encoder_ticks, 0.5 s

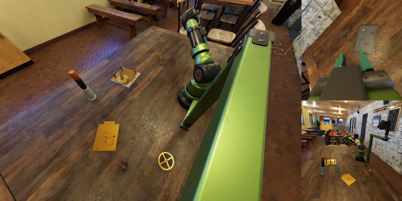R joints 42 65 -45 58 -37 114 102, 108 -463 100, -72 19 -67, 46 85 -26, 44. Camera 19 441 534, 30 -46 -83, -84 -55 0
2528,2790,1535,2711,1622,3342,3210,44

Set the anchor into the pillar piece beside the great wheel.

2647,2807,1525,2744,1683,3275,3270,44
